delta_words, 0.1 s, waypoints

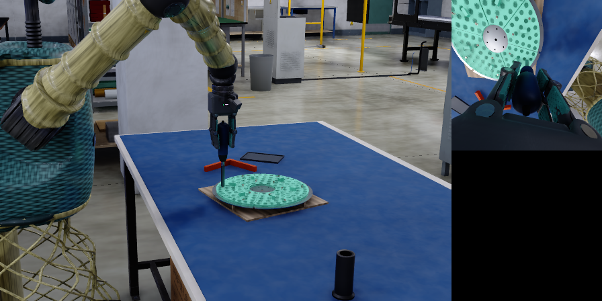R -7 463 1731, 0 100 2, -96 1 -28, 34. Base. Camera 646, 0 27 96, 100 0 0

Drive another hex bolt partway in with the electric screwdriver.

R down 3 tipaway 1 close 10 B500500499
